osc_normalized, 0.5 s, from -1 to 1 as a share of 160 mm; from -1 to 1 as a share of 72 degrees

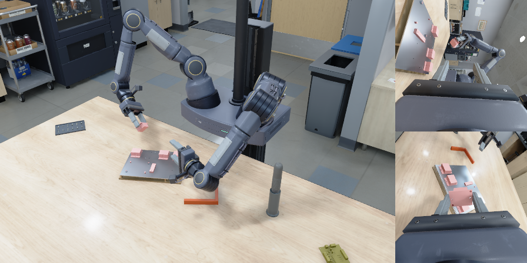R 377 -257 138, 27 81 -52, 85 6 53, 52. L 479 23 179, -34 -94 -1, 0 -1 100, 60. Base. Camera 1331 799 1007, -66 -51 -54, -60 80 -2

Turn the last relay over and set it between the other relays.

[0.254, 0.651, 0.141, 0.293, 0.167, -0.113, 0.23, 0.000, 0.000, 0.000, 0.000, 0.000, 0.000, -0.08, 0.000, 0.000, 0.000]
